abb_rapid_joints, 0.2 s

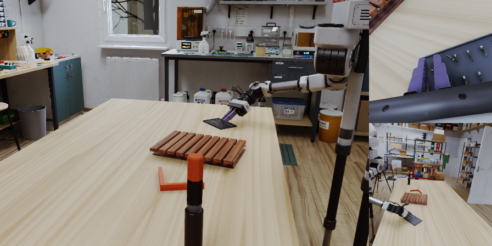R joints 114 72 -103 89 -51 58 -77, 593 -364 38, 65 52 -56, 57 -82 -11, 12. Torso joints 653. Base. Camera 547 1205 494, 14 -95 -29, -99 -15 1
MoveAbsJ [113.8,72.1,-103.4,88.7,-50.5,57.8,-76.6], vmax, fine, tool0;
g_MoveTo 11.8;
Set_torso [653.0];
Set_base [0.0,0.0,0.0];

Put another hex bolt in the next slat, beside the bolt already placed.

MoveAbsJ [113.8,73.1,-102.5,89.5,-50.0,58.2,-75.6], vmax, fine, tool0;
Set_base [0.0,0.1,0.0];
